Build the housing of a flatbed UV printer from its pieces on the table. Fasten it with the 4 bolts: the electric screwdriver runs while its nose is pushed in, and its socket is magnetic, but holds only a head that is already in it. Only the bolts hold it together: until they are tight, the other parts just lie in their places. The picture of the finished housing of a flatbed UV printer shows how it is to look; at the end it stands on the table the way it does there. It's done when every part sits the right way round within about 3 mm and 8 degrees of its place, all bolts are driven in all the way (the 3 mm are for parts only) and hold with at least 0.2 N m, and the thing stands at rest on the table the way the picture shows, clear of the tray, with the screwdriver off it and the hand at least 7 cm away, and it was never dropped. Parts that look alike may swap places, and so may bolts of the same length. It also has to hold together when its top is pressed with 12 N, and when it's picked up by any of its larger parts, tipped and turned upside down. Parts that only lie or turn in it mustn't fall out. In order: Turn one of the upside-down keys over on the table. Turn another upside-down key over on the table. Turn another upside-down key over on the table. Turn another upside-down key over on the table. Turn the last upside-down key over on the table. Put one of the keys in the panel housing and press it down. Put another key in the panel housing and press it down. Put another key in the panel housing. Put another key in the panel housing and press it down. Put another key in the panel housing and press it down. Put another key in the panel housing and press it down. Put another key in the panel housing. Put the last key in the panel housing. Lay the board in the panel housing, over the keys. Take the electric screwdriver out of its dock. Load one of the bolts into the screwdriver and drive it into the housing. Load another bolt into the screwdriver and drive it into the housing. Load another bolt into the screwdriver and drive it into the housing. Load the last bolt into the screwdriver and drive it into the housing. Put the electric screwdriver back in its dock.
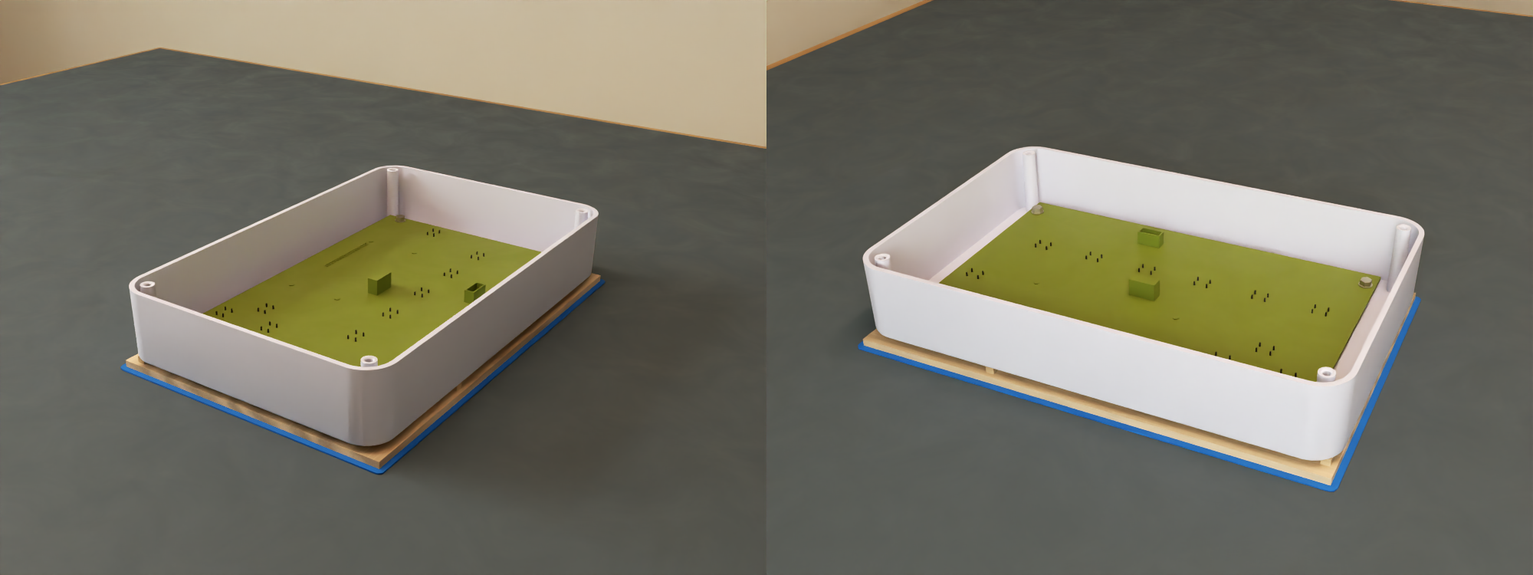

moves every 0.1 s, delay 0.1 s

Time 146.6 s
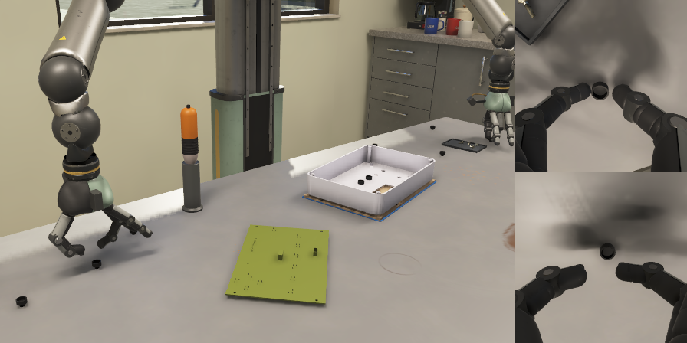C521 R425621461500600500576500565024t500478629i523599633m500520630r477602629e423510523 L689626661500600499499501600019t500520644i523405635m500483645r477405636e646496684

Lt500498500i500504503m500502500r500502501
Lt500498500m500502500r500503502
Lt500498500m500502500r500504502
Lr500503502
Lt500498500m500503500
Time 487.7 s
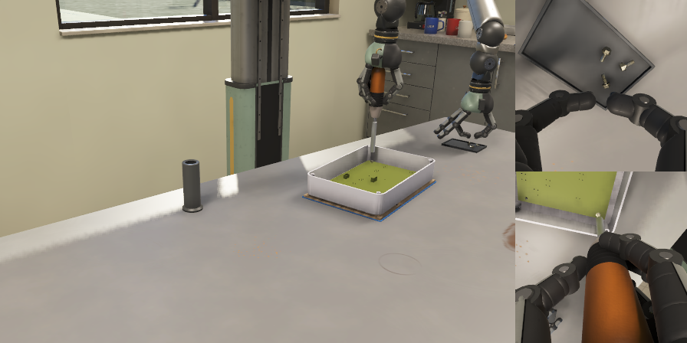C521 R580579593497600504407496537030t500480644i523508647m500528646r477506647e532468552 L666622642500600500599500487009t500514629i523397629m500488631r477399631e660493691

R516464513
R523468520499500501500
R527471524
R528474525500500501500
R525476523
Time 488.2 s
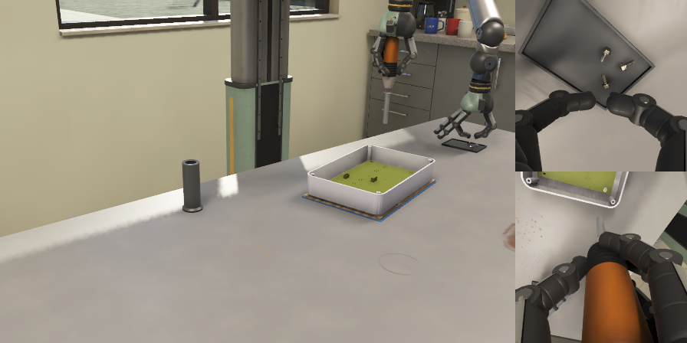C521 R592559603496600503407495537030t500480644i523508647m500527646r477506647e542456561 L666623642500600500599500487009t500514629i523397629m500488631r477399631e660493691

R520479518
R513485512
R507490508500500500500
R502495503
hold
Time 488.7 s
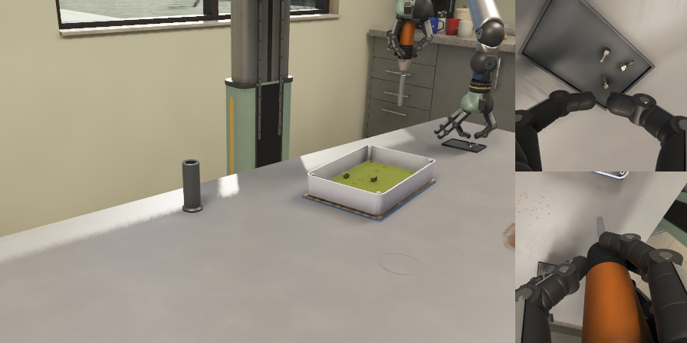C521 R600552610495600504407494537030t500480644i523508647m500527646r477506647e547453568 L666622642500600500599500487009t500514629i523397629m500488631r477399631e660493691

hold
hold
hold
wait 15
L499505502500499500500
L499511504
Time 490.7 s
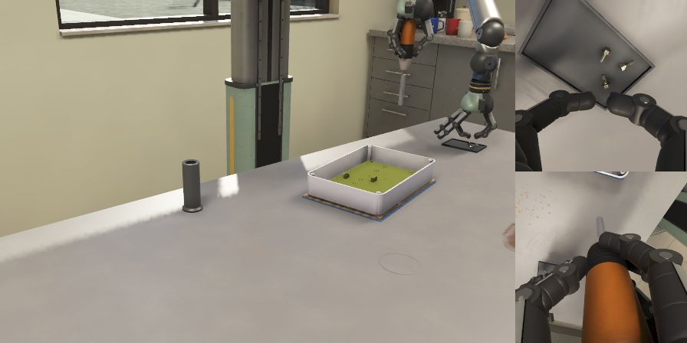C521 R601551610495600504407494537030t500480644i523508647m500527646r477506647e547453568 L666623642500600500599500488009t500514629i523397629m500488631r477399631e660493691

L499513504
L500510502500500499500
L498508501
L499507500
L499504500
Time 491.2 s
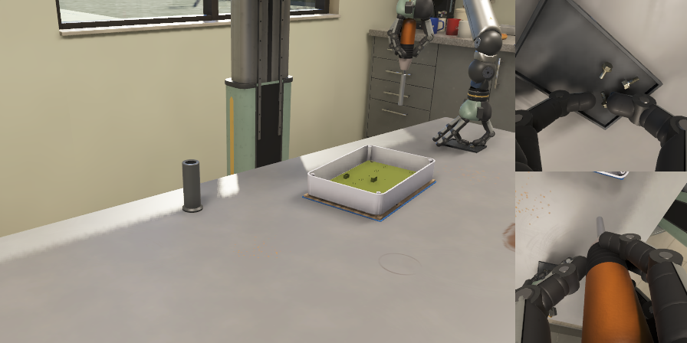C521 R601551610495600504407494537030t500480644i523508647m500527646r477506647e547453568 L666629643500600500599500488009t500514629i523397629m500488631r477399631e659497689

hold
hold
Lt500497500m500503500r500498498
Lt500495500m500505500
Lm500505500
